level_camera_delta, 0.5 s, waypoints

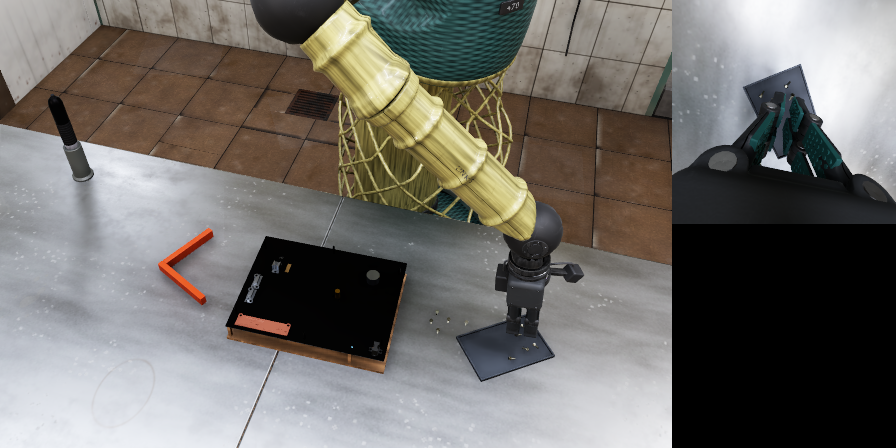R 324 936 645, 13 99 -4, -31 0 -95, 10. Base. Camera 1762, 0 73 69, 100 0 0

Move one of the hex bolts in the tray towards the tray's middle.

R506505507495468472501 B500500500
